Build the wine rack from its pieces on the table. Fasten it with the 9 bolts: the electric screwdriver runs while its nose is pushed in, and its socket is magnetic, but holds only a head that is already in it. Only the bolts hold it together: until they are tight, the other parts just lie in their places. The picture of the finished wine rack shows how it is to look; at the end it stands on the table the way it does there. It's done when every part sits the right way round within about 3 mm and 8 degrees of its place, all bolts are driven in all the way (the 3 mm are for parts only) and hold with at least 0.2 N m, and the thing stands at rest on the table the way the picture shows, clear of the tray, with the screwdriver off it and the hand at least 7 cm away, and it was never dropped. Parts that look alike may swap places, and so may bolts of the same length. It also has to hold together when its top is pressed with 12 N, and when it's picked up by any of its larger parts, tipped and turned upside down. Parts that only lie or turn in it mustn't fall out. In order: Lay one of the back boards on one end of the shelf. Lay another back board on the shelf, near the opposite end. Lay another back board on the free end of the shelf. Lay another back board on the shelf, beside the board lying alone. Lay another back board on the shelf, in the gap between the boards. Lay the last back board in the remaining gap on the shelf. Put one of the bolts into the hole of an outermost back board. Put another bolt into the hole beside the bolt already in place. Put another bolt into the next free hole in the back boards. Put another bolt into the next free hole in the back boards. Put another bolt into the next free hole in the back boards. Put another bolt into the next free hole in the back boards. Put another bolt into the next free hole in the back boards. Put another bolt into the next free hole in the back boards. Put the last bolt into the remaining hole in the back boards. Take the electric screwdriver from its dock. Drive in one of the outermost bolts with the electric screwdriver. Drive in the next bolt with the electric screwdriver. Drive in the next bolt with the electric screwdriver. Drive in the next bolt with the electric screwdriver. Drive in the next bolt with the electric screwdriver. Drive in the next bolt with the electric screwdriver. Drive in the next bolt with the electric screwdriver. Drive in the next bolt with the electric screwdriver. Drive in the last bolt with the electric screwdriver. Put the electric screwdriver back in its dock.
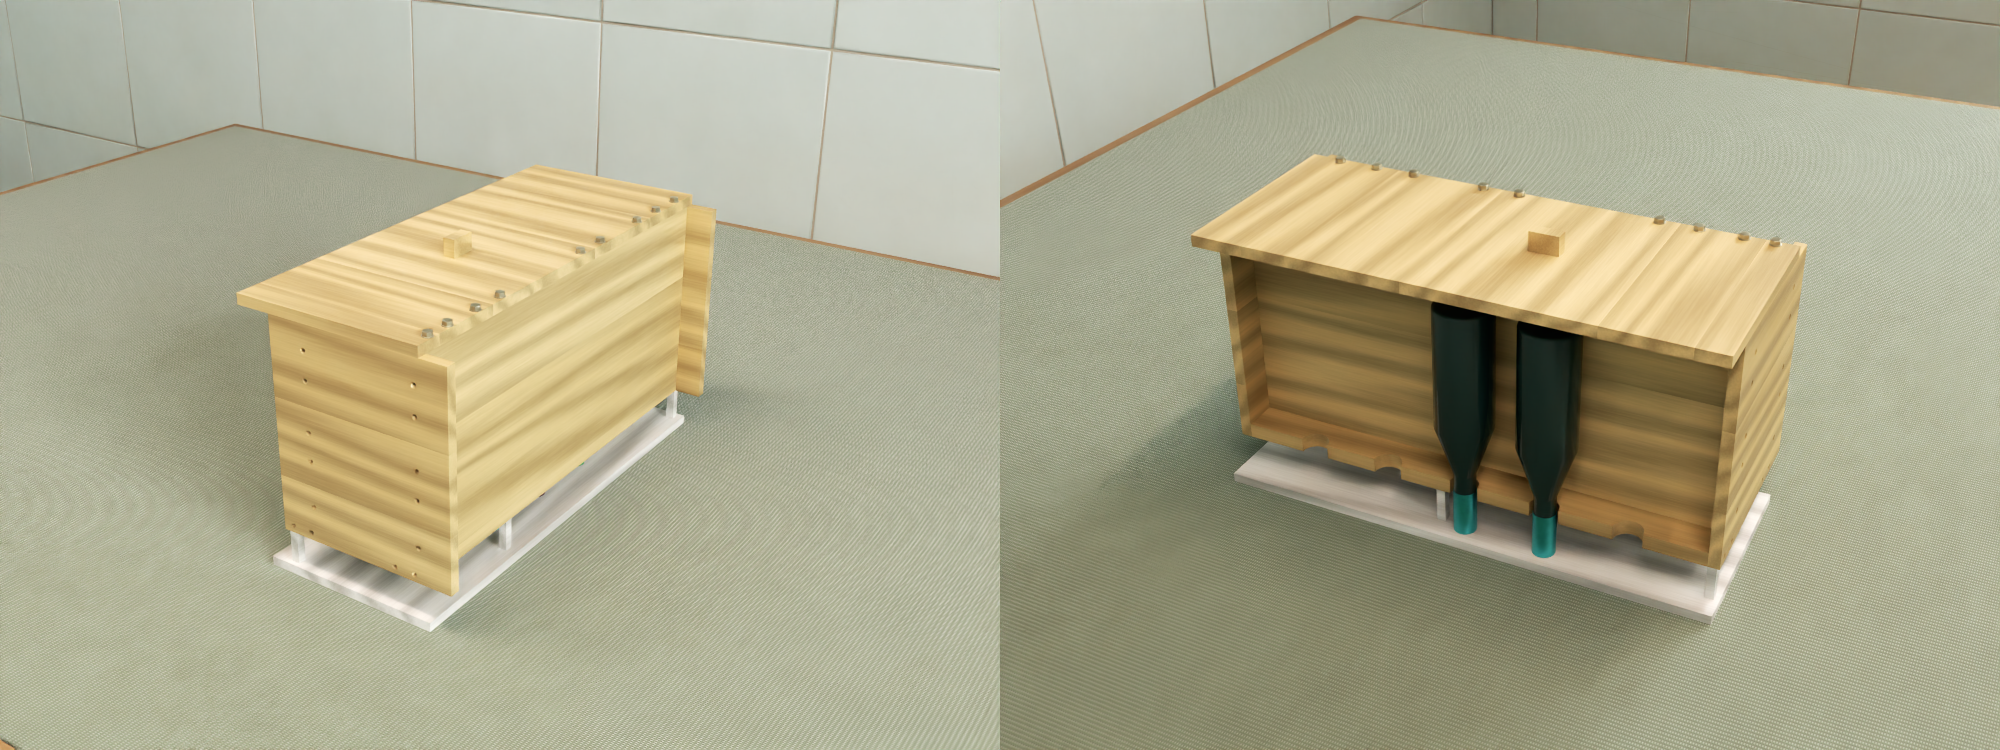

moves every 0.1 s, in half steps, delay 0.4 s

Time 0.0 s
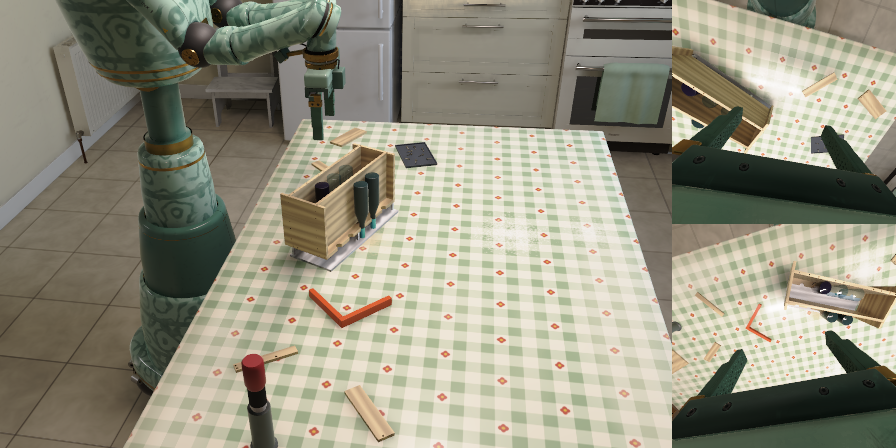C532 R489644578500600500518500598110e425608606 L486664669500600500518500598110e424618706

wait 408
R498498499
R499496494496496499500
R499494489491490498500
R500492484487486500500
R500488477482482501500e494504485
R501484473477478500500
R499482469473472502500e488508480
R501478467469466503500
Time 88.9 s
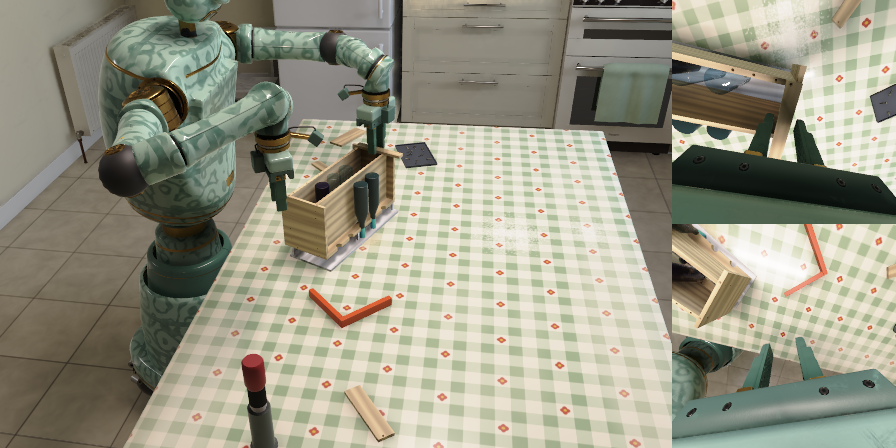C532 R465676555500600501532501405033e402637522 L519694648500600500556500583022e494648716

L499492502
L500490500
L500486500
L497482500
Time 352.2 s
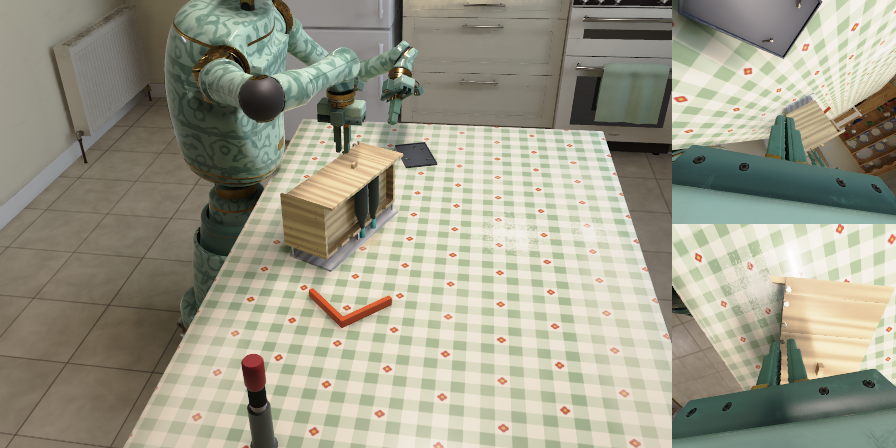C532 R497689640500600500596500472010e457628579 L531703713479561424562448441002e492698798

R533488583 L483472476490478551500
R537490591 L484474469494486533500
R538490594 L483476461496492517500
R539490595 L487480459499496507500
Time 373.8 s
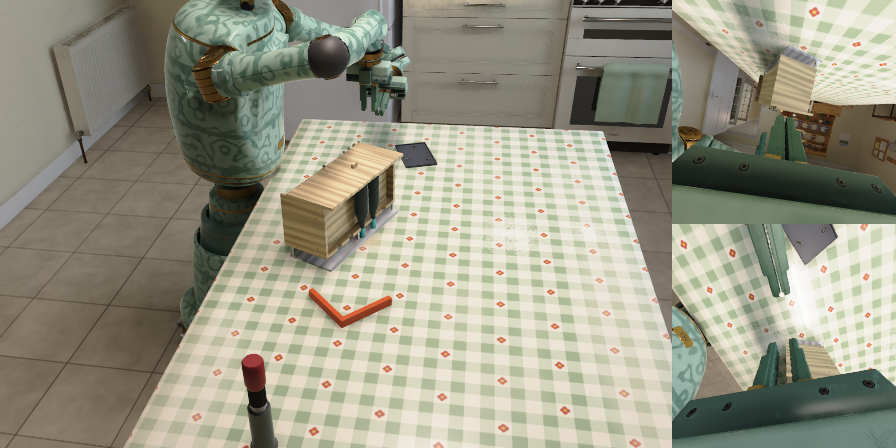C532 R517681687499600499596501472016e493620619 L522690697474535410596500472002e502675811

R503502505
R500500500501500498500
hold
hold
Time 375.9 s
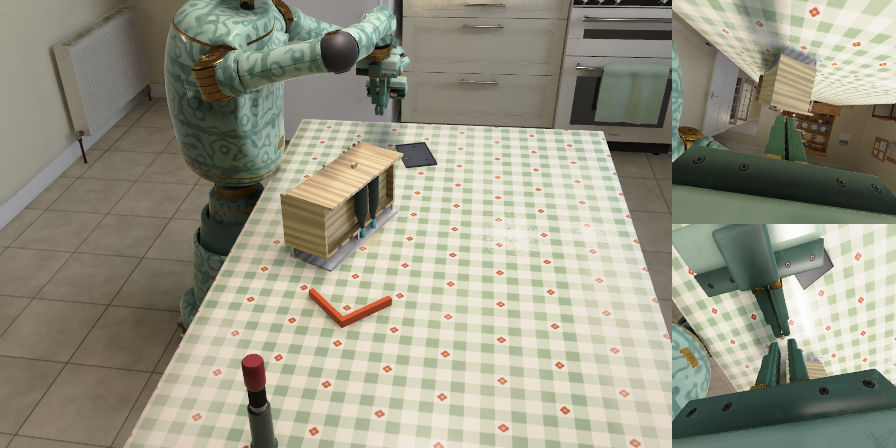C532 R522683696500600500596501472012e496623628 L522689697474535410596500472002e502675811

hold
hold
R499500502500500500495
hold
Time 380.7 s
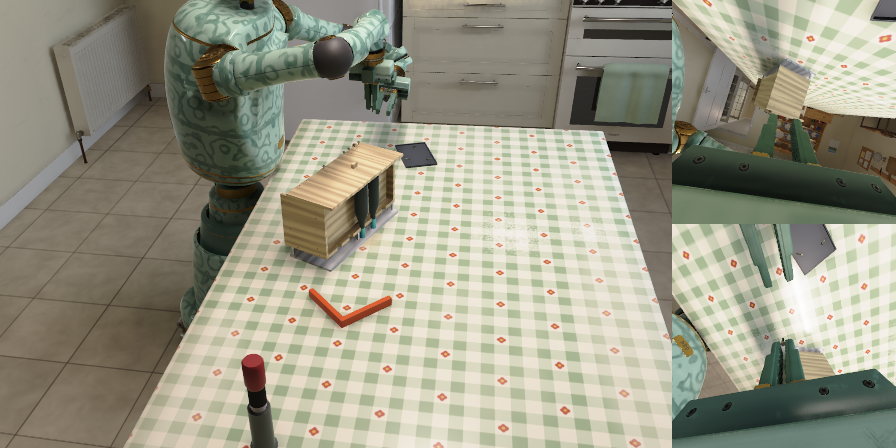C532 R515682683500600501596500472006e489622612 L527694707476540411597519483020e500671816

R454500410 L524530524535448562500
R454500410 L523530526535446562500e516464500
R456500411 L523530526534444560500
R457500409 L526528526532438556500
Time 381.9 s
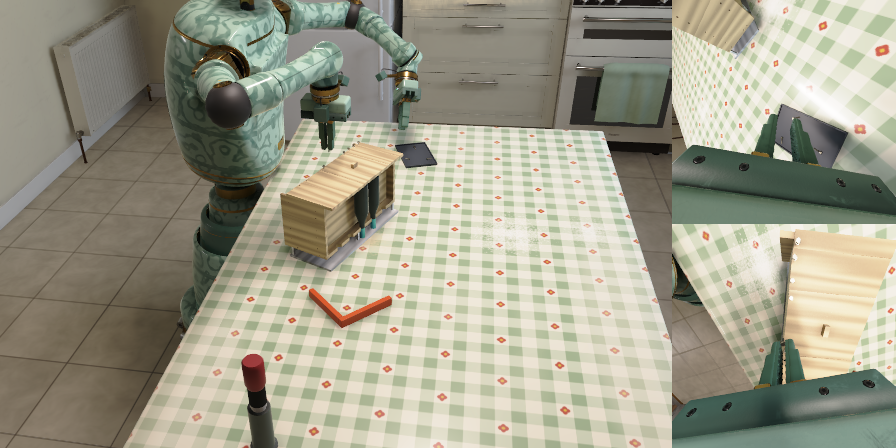C532 R486682625500600501596500472006e434632572 L543715723492578438464556575020e508652815

R498510496 L523526526519428528500
L518526519517434524500
R500502500 L512522514514442521500
L507520508510452516500
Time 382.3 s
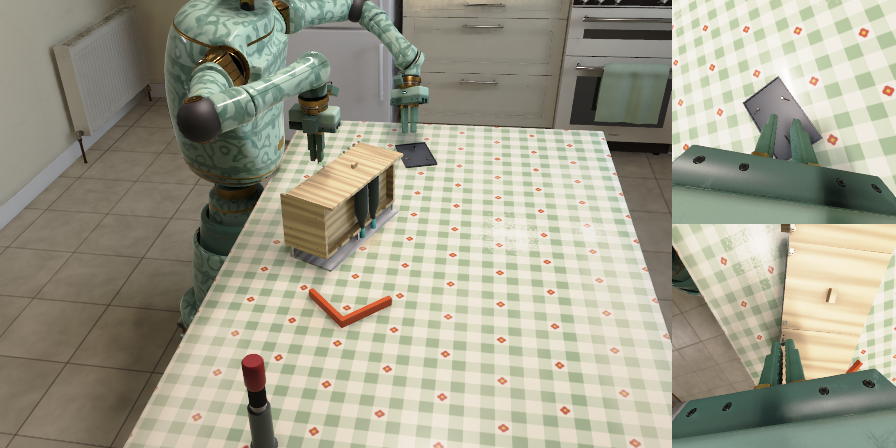C532 R481685617500600501596500472006e426636570 L548721729498587451415525547020e511646811

L502518504508462512500
L499514502507472508500e511486483
L500508500505480504500
L500502500502490501500
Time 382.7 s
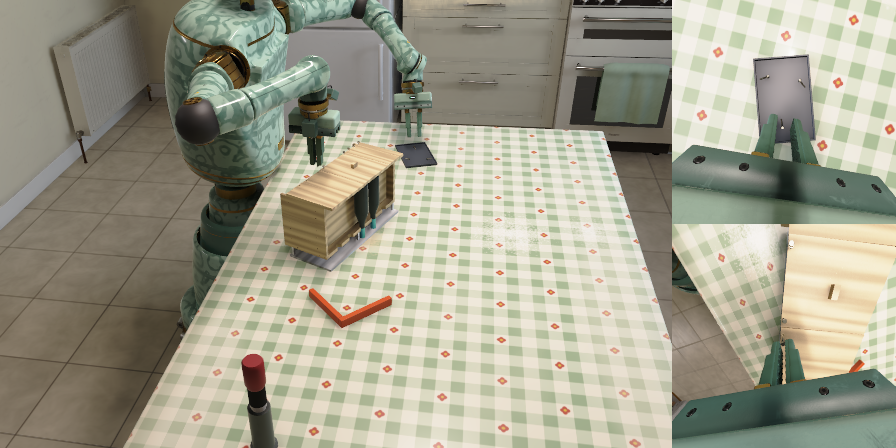C532 R481686617499600500596501472006e426636570 L552726733503592462400505505020e514643807

hold
hold
hold
hold
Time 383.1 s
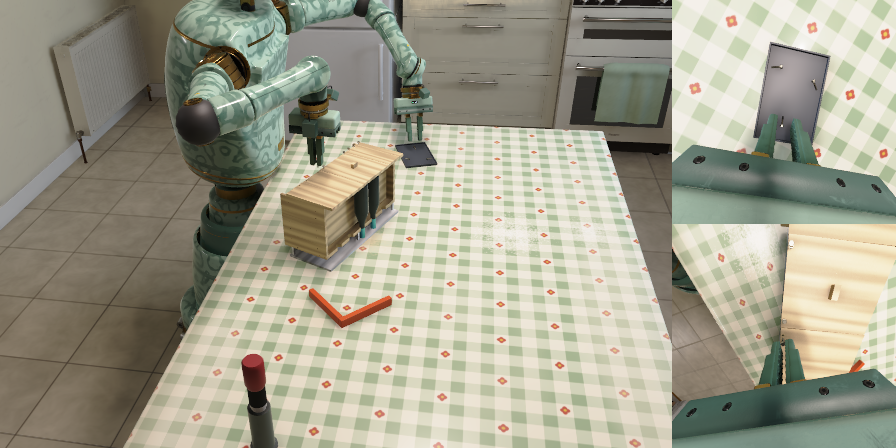C532 R482686617500600500596501472006e426636570 L552729733505594466401500485020e515641804

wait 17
L498500499500500500489
R499504502 L499510494500496500500
R499512502 L502522488500494500500
R499514502 L503524490500494500500
R499510502 L501518496500496500500e507498485
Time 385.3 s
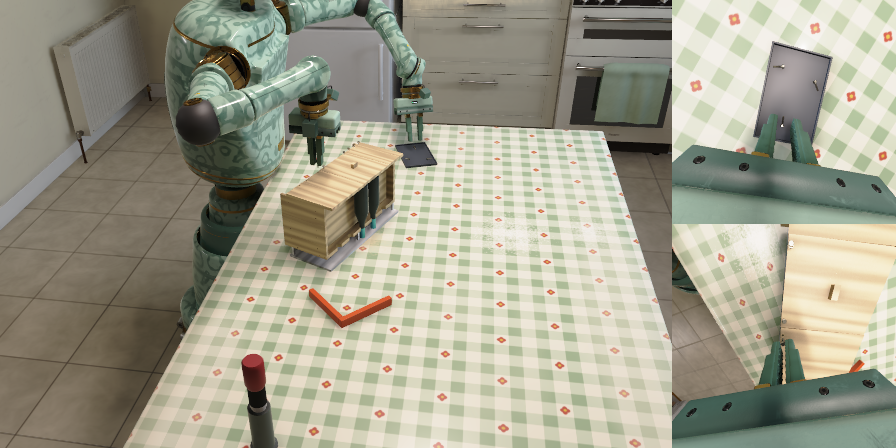C532 R481686617500600500596501472006e426636570 L552729733505594466401500485020e515641804

R497506500 L498512499
R498504499 L498508499
R498504499
R500504500 L500502500
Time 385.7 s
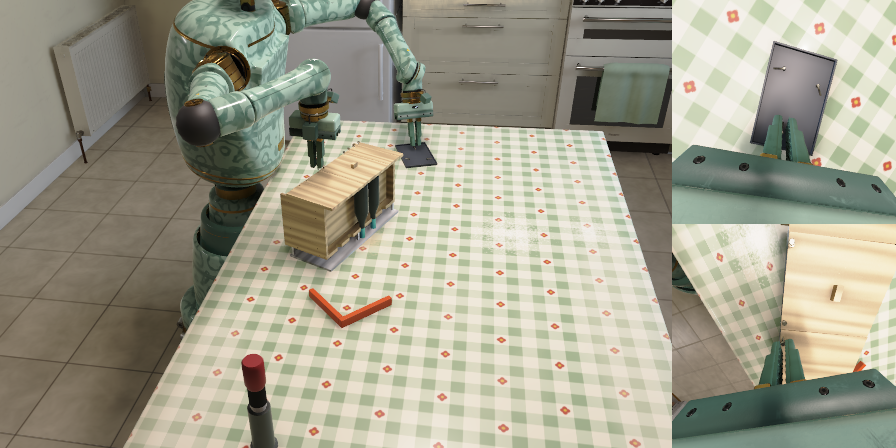C532 R482688617499600500596501472006e426637570 L552734731506594467402500482008e517642801

hold
hold
L500500500500500500493
hold
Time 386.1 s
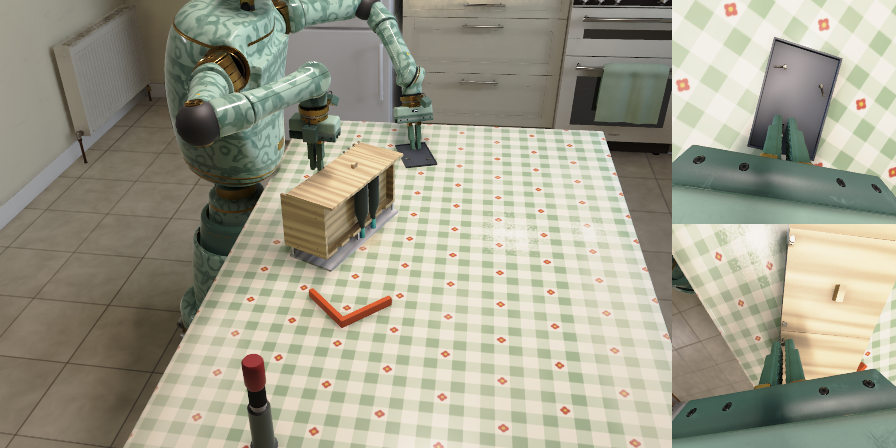C532 R481689617499600500596501472006e426637570 L552735731506594466402500481008e517643801

hold
hold
hold
hold
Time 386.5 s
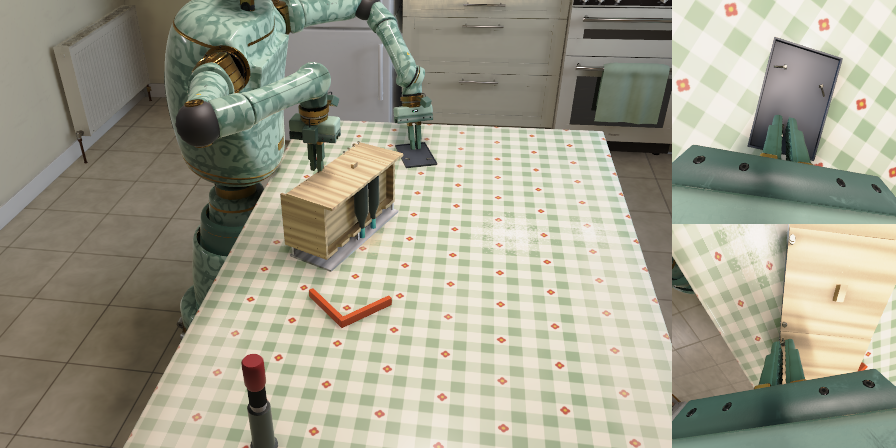C532 R481690617499600500596501472006e426637570 L552735731506594466402500481002e517643801

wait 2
L499498502
L497482500500502500500
R499502502 L498464499500508497500
R499504502 L500460497496526492500
R499504502 L498466496493546487500
R499504502 L493470492489564481500
R499502502500500500504 L487466487487576474500
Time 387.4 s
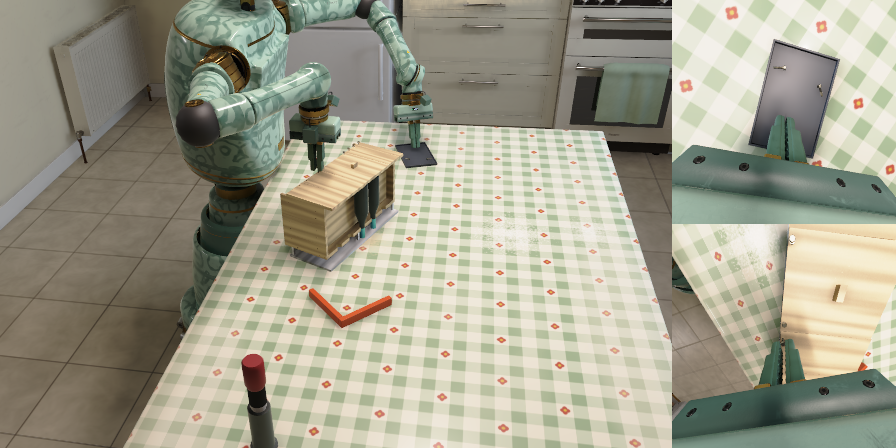C532 R481690617500600500596501472006e426637570 L552732731506594466401501484002e517641802

L481466482485580470500
L476468478483580466500
R500500500 L473470476482580465500
L473468476480580461500e488518516
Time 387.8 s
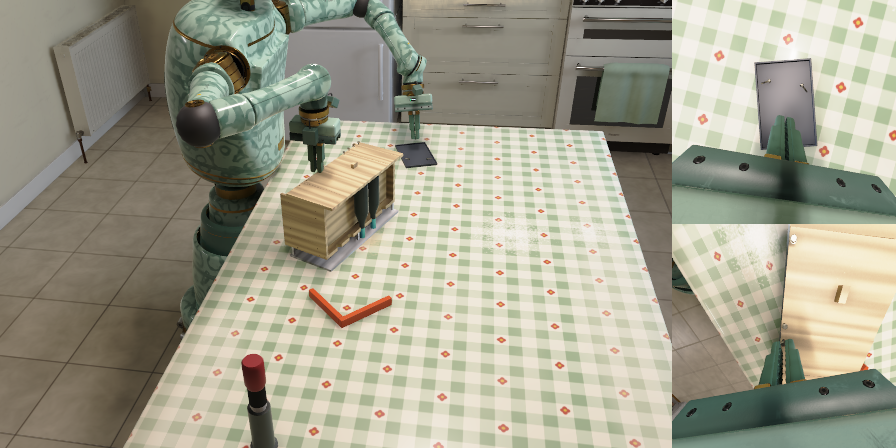C532 R481691617499600500596501472010e426637570 L551724729502591458405515528002e514643807

L473468476480578458500
R498496499 L474468474478576457500
R498492499 L474468474477574456500
R499490502 L473468476476572453500
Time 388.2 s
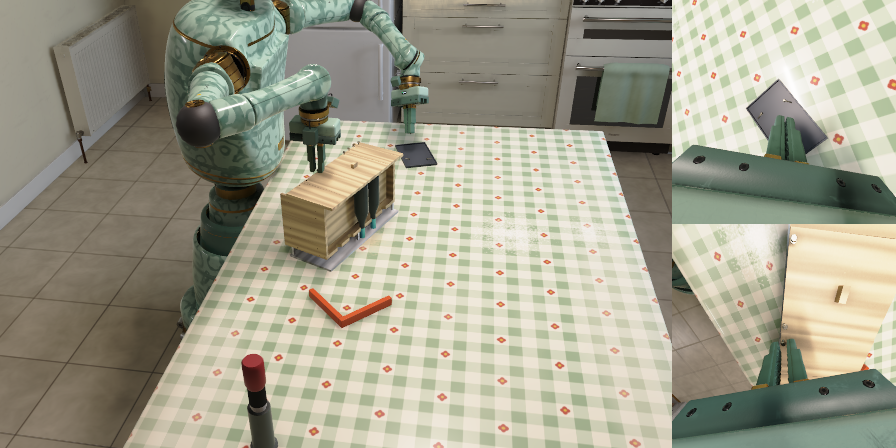C532 R481691617499600500596501472010e426637570 L545717724497584446444543571002e510647812

R499486502 L473468476474570449500
R500482503500500500506 L473468476473570448500
R506480515 L473468476471568446500
R513482531 L473468476471564443500
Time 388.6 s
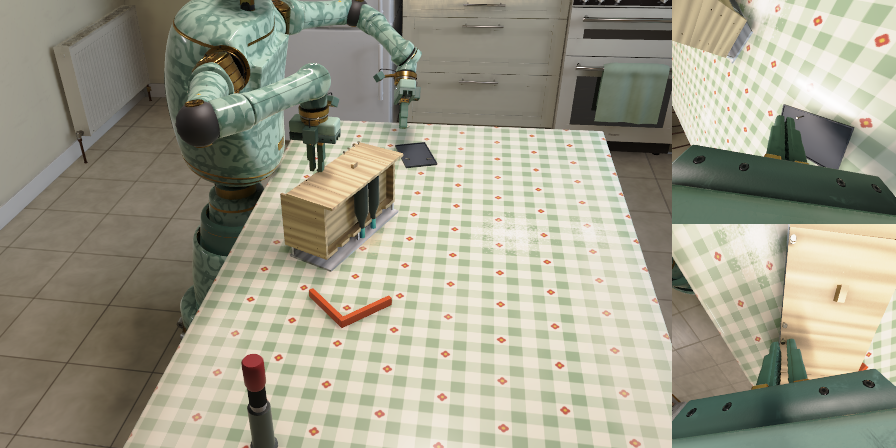C532 R481689617500600500596501472010e426637570 L540710719491576436506565576002e508652814

R527486552 L473468476468560441500e491520505
R536490570e588460521 L473468476468560441500
R540492581 L475468477469556439500
R541492586501500498500 L476468478466550440500
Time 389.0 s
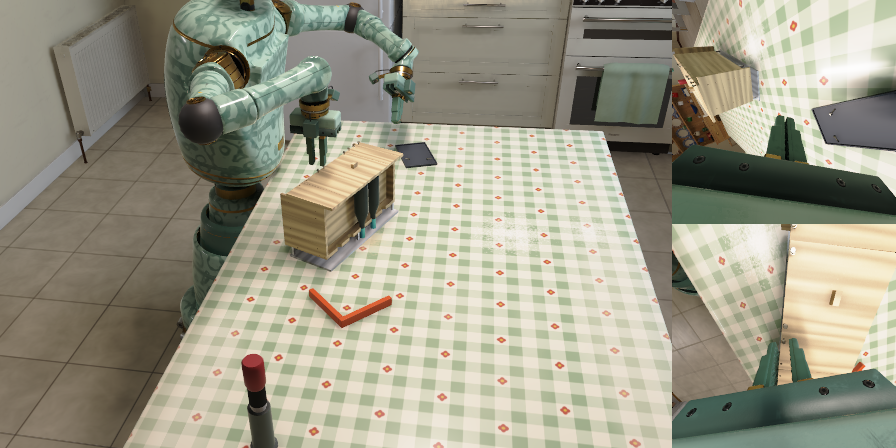C532 R483686620500600500596500472016e430634571 L534703714484566427564563543002e506658816

R541494586 L478472480468544444500
R542494585 L481478479473538450500
R543494588 L481478472480528464500
R543494588 L482478465488516480500
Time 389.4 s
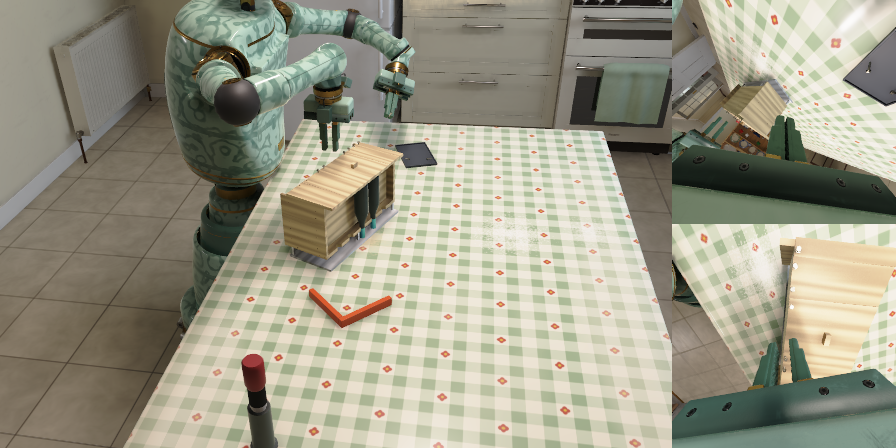C532 R492684637499600500596501472016e451626577 L529696709479555419595531497002e504663816

R543492588 L483480461495508491500
R541494586 L486484463498502496500
R542494585 L490492477
R542494585
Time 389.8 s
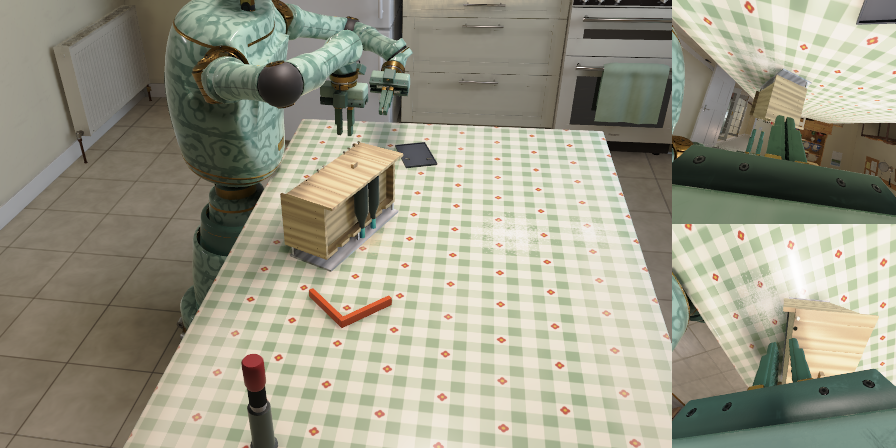C532 R501683655499600500596501472016e472623590 L524692703475548416596502473002e504668813

R544494586
R544494586
R540494578
R535496569
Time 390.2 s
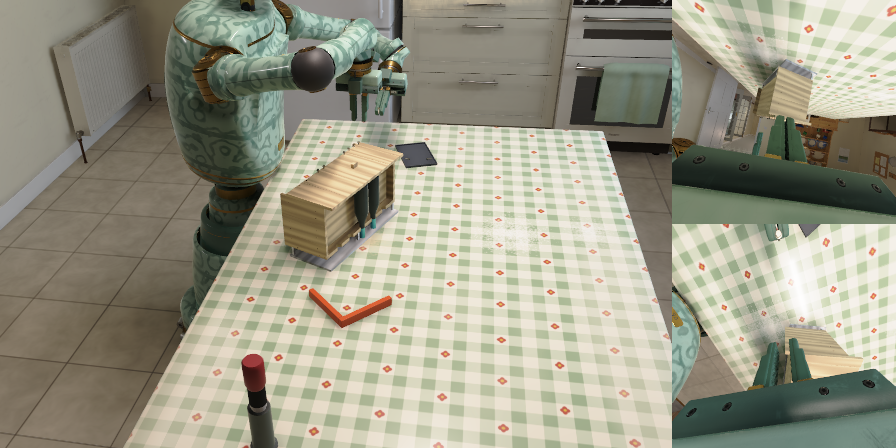C532 R510681674499600500596501472016e486622606 L522690697475548416596500472002e507668810

R524500553
R517504537
R509504517 L498498499
hold
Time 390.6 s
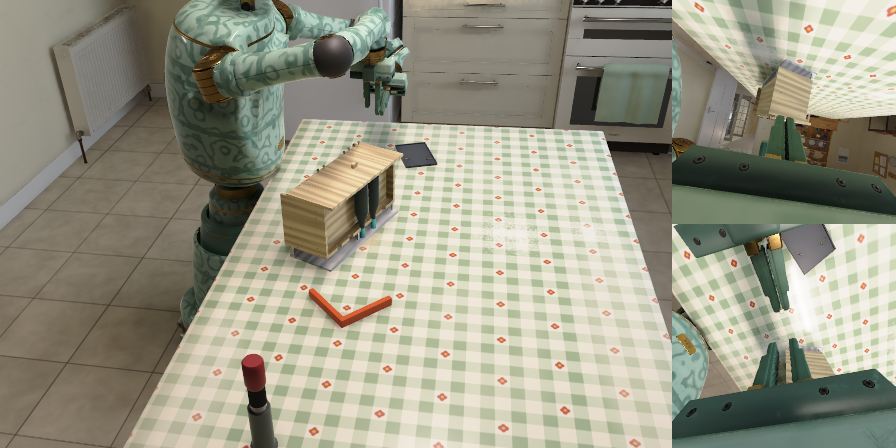C532 R519680691499600500596501472016e494621623 L522690698475548416596500472002e507668810

hold
hold
hold
R500500500
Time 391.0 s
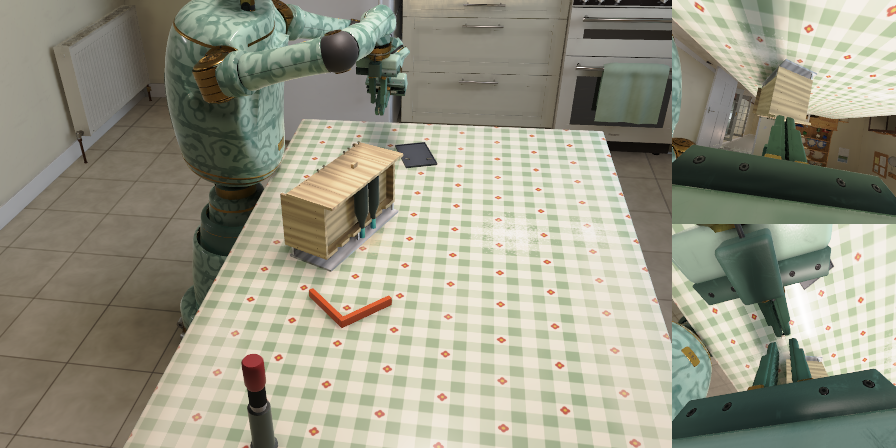C532 R522681696500600500596501472016e496622628 L522690698475548416596500472002e507668810

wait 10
R498504499500500500496
R498514499
R498518499
R499514502
R499510502
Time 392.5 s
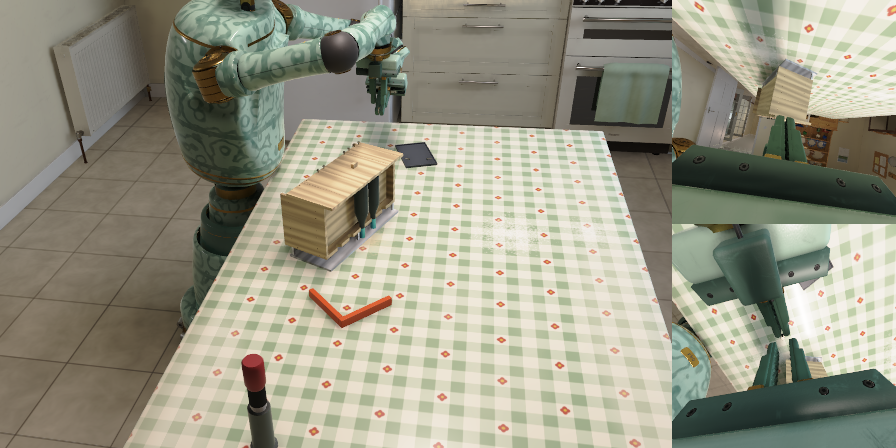C532 R522681696500600500596500472016e496622628 L522690697476548416596500472002e507668810

R497510500
R498506499
hold
R500500500500500500495
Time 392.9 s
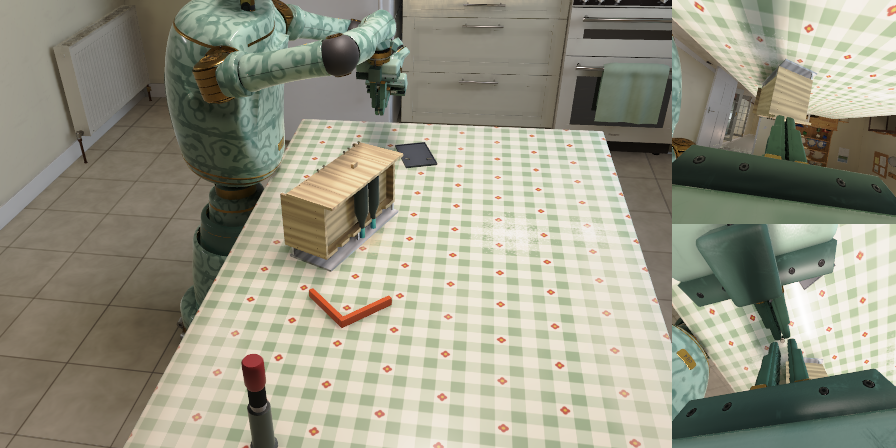C532 R522685696500600500596500472012e497624628 L522690697475548416596500472002e507668810

hold
hold
R498498499498500499497
hold
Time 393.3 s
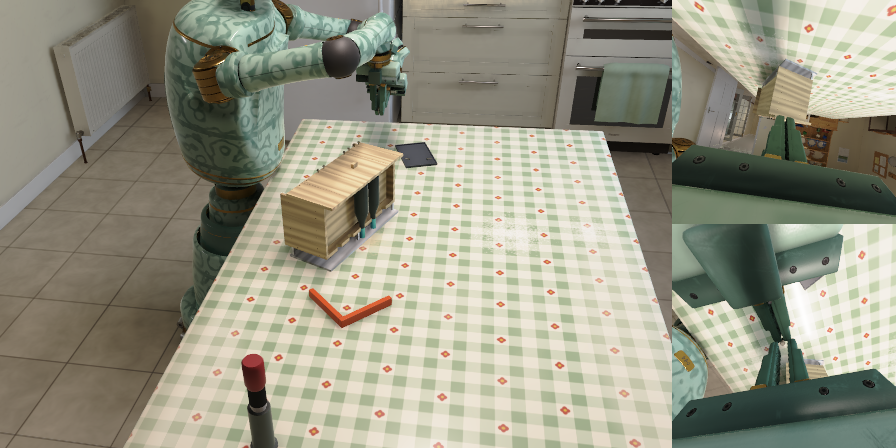C532 R522686695500600500596500472012e497625628 L522690697475548416596500472002e507668810

R499500502500500500500
hold
hold
hold
